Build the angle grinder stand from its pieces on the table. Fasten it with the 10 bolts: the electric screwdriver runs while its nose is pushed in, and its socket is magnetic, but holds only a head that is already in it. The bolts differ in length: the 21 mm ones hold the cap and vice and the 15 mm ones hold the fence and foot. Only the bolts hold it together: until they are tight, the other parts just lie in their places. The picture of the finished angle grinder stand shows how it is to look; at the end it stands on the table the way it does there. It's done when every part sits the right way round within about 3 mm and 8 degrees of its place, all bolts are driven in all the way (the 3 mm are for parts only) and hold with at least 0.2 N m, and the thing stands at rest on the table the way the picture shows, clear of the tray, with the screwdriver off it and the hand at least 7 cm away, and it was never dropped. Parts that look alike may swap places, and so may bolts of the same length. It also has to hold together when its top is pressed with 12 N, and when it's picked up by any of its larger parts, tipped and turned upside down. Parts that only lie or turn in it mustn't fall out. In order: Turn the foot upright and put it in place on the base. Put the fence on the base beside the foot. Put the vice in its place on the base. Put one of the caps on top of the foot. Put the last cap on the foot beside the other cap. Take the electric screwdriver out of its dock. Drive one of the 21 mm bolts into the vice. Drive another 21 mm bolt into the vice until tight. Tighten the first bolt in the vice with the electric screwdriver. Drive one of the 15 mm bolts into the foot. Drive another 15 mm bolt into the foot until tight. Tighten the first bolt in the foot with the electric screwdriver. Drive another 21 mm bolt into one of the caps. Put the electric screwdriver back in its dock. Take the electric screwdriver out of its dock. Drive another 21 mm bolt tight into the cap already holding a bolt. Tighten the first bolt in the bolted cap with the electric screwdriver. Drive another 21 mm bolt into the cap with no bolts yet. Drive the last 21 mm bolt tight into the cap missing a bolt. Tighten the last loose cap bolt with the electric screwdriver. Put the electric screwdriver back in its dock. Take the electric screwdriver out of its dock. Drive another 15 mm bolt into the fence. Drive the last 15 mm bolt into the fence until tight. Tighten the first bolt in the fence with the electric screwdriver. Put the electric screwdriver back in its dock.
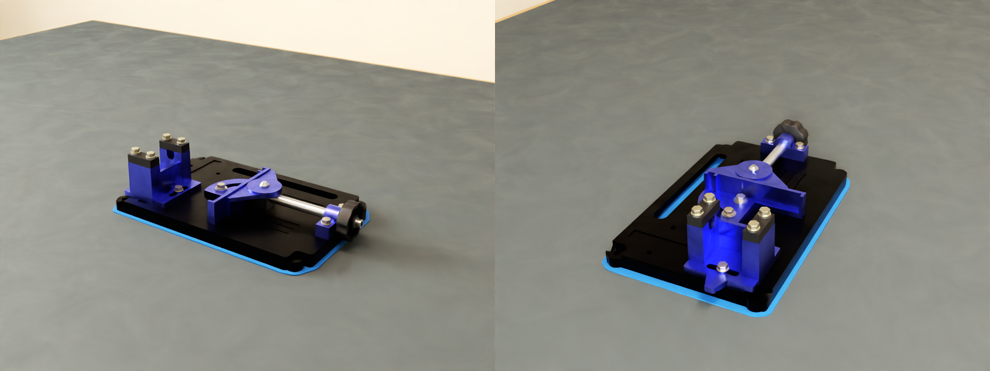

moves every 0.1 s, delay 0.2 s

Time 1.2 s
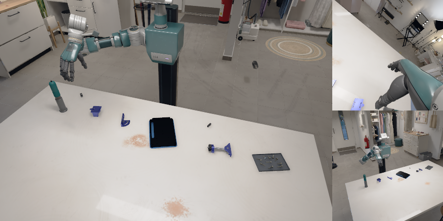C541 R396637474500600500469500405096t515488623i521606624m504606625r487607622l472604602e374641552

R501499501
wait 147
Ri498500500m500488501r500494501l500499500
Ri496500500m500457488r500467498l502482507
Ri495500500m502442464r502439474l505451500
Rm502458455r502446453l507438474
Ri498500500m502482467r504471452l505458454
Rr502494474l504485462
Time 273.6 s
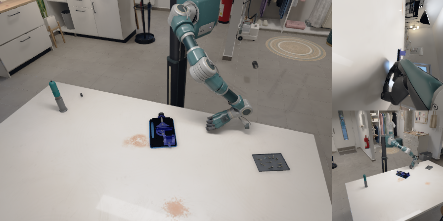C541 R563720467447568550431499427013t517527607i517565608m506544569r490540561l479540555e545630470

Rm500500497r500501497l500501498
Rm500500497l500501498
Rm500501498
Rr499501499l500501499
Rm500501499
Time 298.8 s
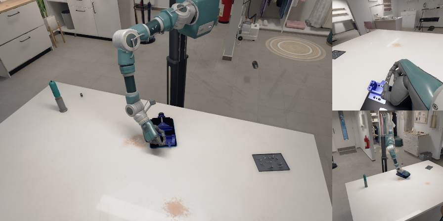C541 R500707428568573505507501400012t517528607i517565608m506545563r489543556l479542551e458599483

R501494507
R502496509
R502498511
R501499512
R502500512500501500500
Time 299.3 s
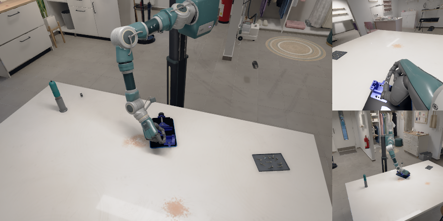C541 R501705431568573505507501400012t517528607i517565608m506545563r489543556l479542551e456597485

R502500510
R502500506
hold
hold
hold
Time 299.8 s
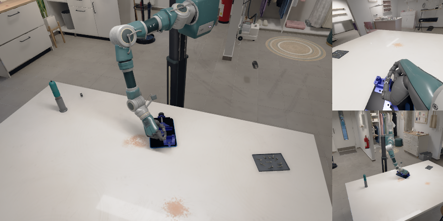C541 R502705435568573505506501400012t517528607i517565608m506545563r489543556l479542551e455596486

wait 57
R500500501
R500502500
R499503499
R500503499
R501503500
hold
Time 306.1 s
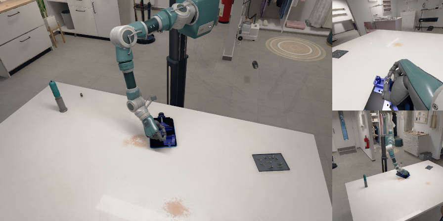C541 R501706434568573505506501400012t517528607i517565608m506545563r489543556l479542551e456597485

hold
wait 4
R500500501
R500501502499499501500
R500502502
R500502501500500500500
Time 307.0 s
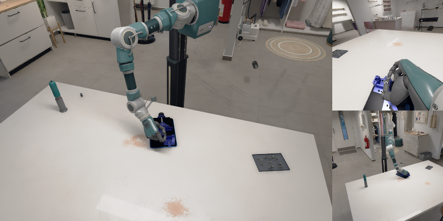C541 R501707434568573505506501400012t517528607i517565608m506545563r489543556l479542551e456598484

R501502501
Rt499504497
R501499502
hold
hold
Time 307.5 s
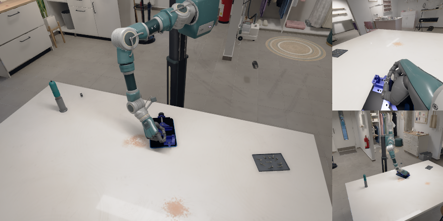C541 R501708434568573505506501400012t517528607i517565608m506545563r489543556l479542551e457598484

hold
hold
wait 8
Ri502492496
hold
hold
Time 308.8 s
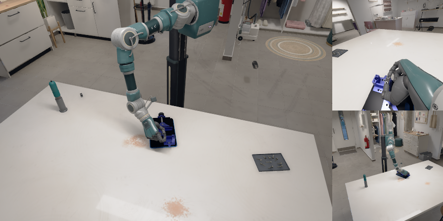C541 R501708434568573505506501400012t517528606i517565609m506545563r489543556l479542551e457598484

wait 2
Rt500503498i501494497
Rt500501499i500498499
R501499501t500499500i500501500
Rt500498500
Rt500497500i500502500
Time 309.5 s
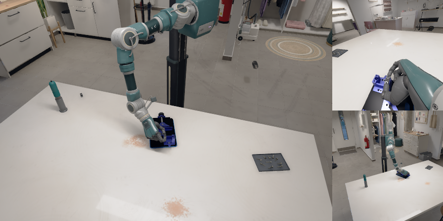C541 R501708434568573505506501400013t517528606i518565608m506545563r489543556l479542551e457598484

Rt499495500i499506500m500499503r500498502l500499501
Ri499506499m500498507r500499504l500499503
Rt500497500m500498507r500498507l501497504
Rm500500506r501498506l500498506
Rm500501505r500499505l500499505
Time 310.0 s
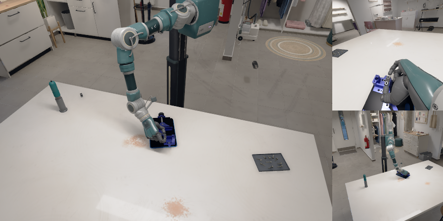C541 R501708434568573505506501400020t516522606i517572608m506543569r489541560l479540554e457598484

Ri499500500r500500503l500500504
Rr500500502
R501498501m500500501
hold
R500497501
hold
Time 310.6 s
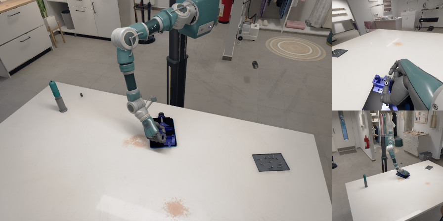C541 R501707434568573505506501400022t517521606i517572608m506544574r490540566l479539559e457598484

hold
hold
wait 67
R501496501
R501491501
R501485501
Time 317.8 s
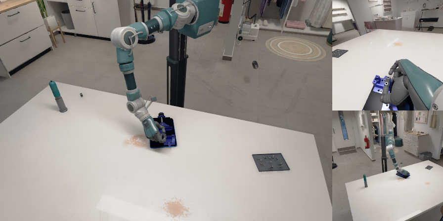C541 R501707434568573505506501400022t517521606i517572608m506544574r490540566l479539559e456597485

R501479501
R500474501e488485514
R500471501
R500477501
R500489501
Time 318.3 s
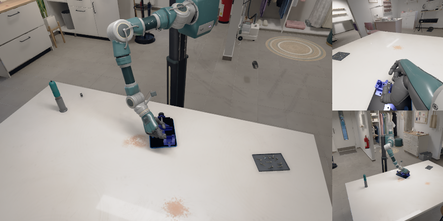C541 R501696434568573505506501400022t517521606i517572608m506544574r490540566l479539559e450591492

hold
hold
hold
R501499501
hold
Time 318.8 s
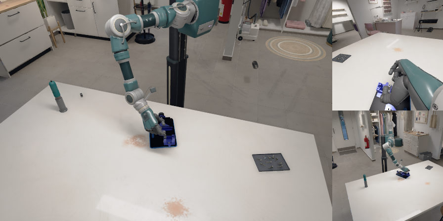C541 R501693434568573505506501400022t517521606i517572608m506544574r490540566l479539559e449589494

Rt500499503i499503505
Rt501491512i498512514
Rt502479517i498524516
Rt499471512i500526509
Rt499477505i501515503
Rt498488500i501509499
Rt498495499
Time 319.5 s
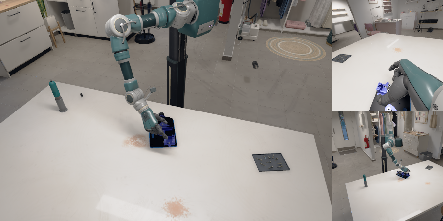C541 R501693434568573505506501400066t517492624i515602624m506544574r490540566l479539559e449589494

hold
hold
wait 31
R501495501
R501490501
R501487502
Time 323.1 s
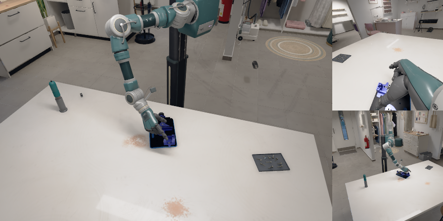C541 R501693434568573505506501400072t515487623i515606624m506544574r490540566l479539559e448589494

R500487502
R500491502
hold
hold
hold
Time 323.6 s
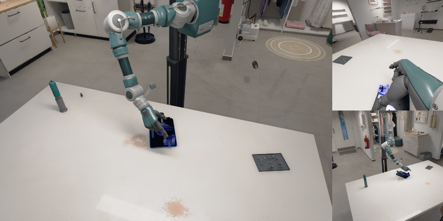C541 R501688434568573505506501400072t515487623i515606624m506544574r490540566l479539559e446586498

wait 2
B498500502
B491498510
B480495522
R500499502 B468491536
B458488547
B450486556
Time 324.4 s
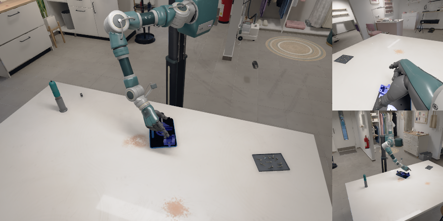C541 R503688435567573508510501401072t515487623i515606624m506544574r490540566l479539559e445586496

B445484563
B441482568
B439481570
B440482569
B443483565
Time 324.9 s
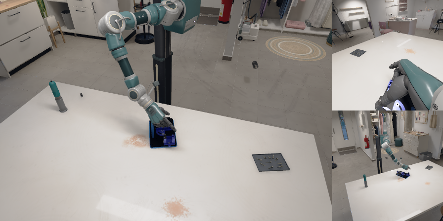C541 R510688444564573521531501405072t515487623i515606624m506544574r490540566l479539559e441587491

B449484560
B456487551
B465490541
B475493529
B486496516
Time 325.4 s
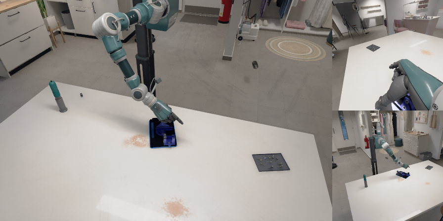C541 R515688454559573535550501413072t515487623i515606624m506544574r490540566l479539559e438587486

hold
hold
hold
hold
hold
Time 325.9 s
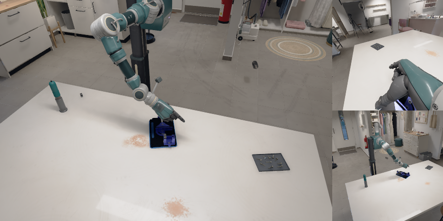C541 R516688456557573537554501416072t515487623i515606624m506544574r490540566l479539559e437587485

hold
hold
hold
hold
hold
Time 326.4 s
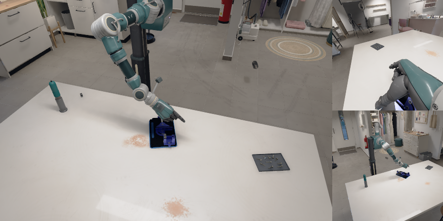C541 R516688456557573537554501416072t515487623i515606624m506544574r490540566l479539559e437587485

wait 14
R499493503501501501500
R497485505502502502500
R491476509504504503500
R485471513506506504500
R478469518508508506500
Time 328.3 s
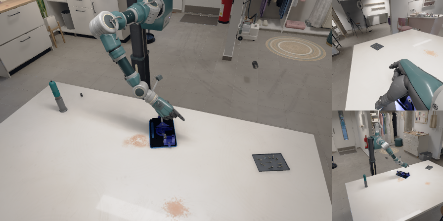C541 R514683458556574537551505414072t515487623i515606624m506544574r490540566l479539559e433582488

R471469522509509508500t500501500i500499500
R464471524509509509500t500507502i500494502
R459473526509510509500t500512502i500489502
R457477527508510509500t500515501i500484501
R456480527508510509500t500511500
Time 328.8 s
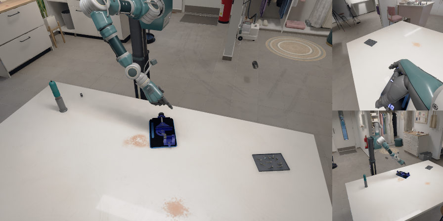C541 R498668468553575539535523409063t515494625i515600625m506544574r490540566l479539559e427560500

R456484526507510510500t500509499i500491499
R456488525507510510500t500510500i500490500
R456491524507510511500t500513500i500487500e516469517
R456493523506510511500t500512500i500488500
R456495524505510512500t500509500i500489500
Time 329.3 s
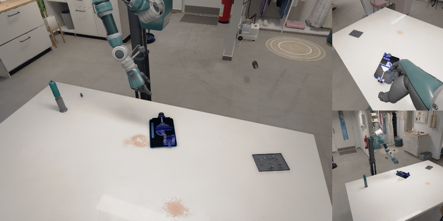C541 R475661480547579539512538408034t515513625i515579625m506544574r490540566l479539559e432539513

R455495526505510512500t500508500i500495500
R454496527505510513500t500502500i500496500
R454498527505509513500t500504500e518486503
R454500526505509513500t500502499i500496499e519490496
R454501525504509513500t501507498i501492498m500500498r500500498l500501498e518494492
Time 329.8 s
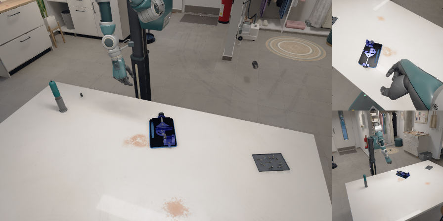C541 R451658493536585539487546412019t515523625i515569625m506544574r490540566l479539559e438529521

R454503525504510514500t501511497i501488497m500500497r500500497l500500497e510498494
R455505525504509515500i501491498m500500497r500500497e501502497
R458506523503508514500t499496502i499507502m500499500r500500499l500500499e494504499
R462507521503507512500m500500502r500500502l500500502e498507492
R465508519503507512500t499493502l500500502e517514466
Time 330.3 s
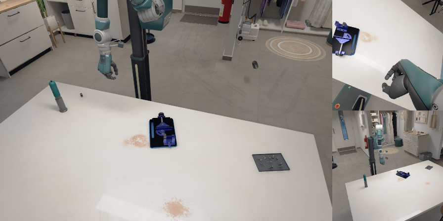C541 R427660505522589539462545419004t516532622i516560623m506544571r490540563l479539557e440527521

R462511520503508513500m500500502r500500503l500500502e533528440
R458513521502508515500
R457515523502508516500m500500501l500500501
R456516525502508516500
R457519525502508516500
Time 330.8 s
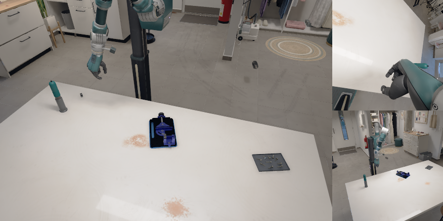C541 R407666515508591542442538428015t515526624i515568625m506543574r490540566l479539559e451541497

R458522522502508515500e503569463
R459524520502507515500e504576468
R459526519502507515500e501577477
R461529519501507515500
R463533519501507515500
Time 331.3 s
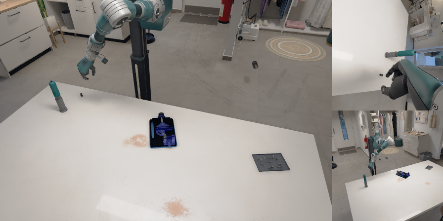C541 R386676526492589545427525437015t515525624i515568626m506544574r490540566l479539560e452568483

R466536517501506514500
R469536514501506513500
R474534510500505511500
R481531507500504509500
R488527504500503506500
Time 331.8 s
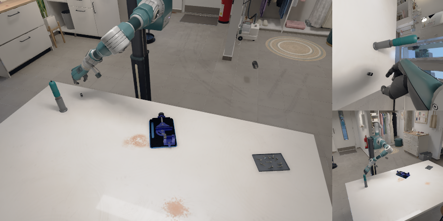C541 R365693535475583549416506447015t515525624i515568626m506544574r490540566l479539560e446603482

R494523502500502504500
R498519501
R501515501
R502509500
hold
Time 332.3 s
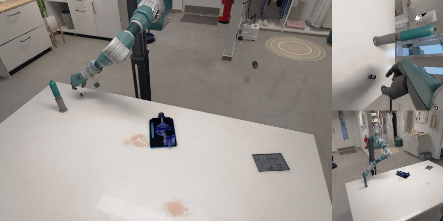C541 R361704536471582550414501449015t515525624i515568626m506544574r490540566l479539560e445614485

hold
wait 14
R502501500
R502505498500499500500
R503509496
R503510494500499500500
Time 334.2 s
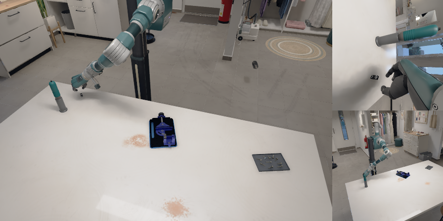C541 R361706535471582550414501449015t515525624i515568626m506544574r490540566l479539560e445615485

R503512495
R502515498
R502516500e498510505
R501513500
R501509501
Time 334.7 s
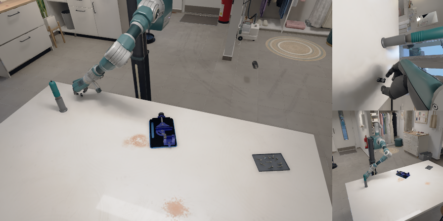C541 R362713533471582550415501448015t515525624i515568626m506544574r490540566l479539560e445619486

R502506501
R502503500
hold
hold
hold
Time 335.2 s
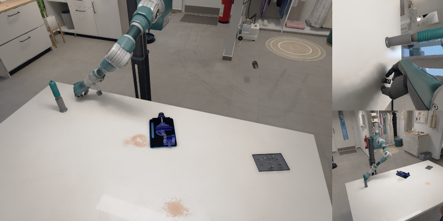C541 R362716533471582550415501448015t515525624i515568626m506544574r490540566l479539560e445621487

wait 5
R500499501
hold
R500499501t500504500i499496500
Rt500506500i500495500
Ri500494500
Rt500505500i501494500
Rt500504500i500494500
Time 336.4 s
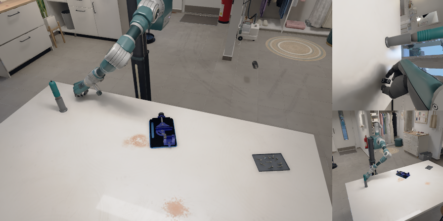C541 R362716533471582550415501448009t515530624i515565626m506544574r490540566l479539560e445621487

Rt500504500i500494500
Rt500505500i501494500
Rt500501499i500497499
Rt501506498i501493497m500500498r500500498l500500499
Rm500500497r500500497l500500497
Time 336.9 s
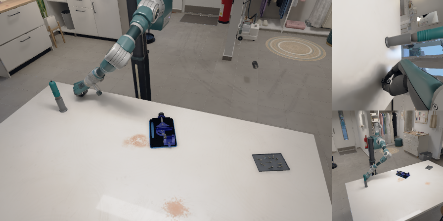C541 R362716533471582550415501448002t515534625i516558627m506544574r490540566l479539560e445621487

Rt501507498m500500497r500500497
Rm500500497r500500497l500500497
Rm500500497r500500497
Rm500500497l500501498
Rm500500497r500501498
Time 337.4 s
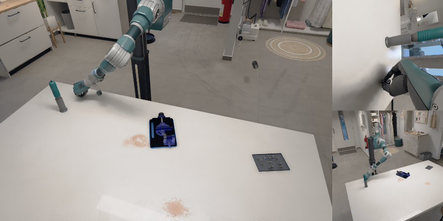C541 R362716533471582550415501448001t515534624i516557625m506544570r490540562l479539556e445622487

Rl500501499
Rm500500498r500501499l500501499
Rr500501499
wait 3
R500497501496499498500
R499495503490499495500
R498494505486500492500
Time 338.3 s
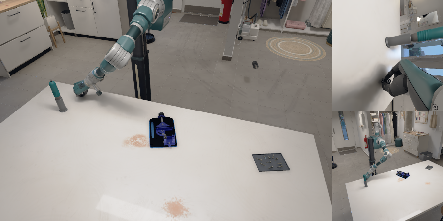C541 R362716533471583548415501447001t515535624i516558625m507544566r490542559l479541554e444621488

R499496506484500490500
R499498505484500490500
R498500505484500490500
R498501505484500490500
R498501506484500490500
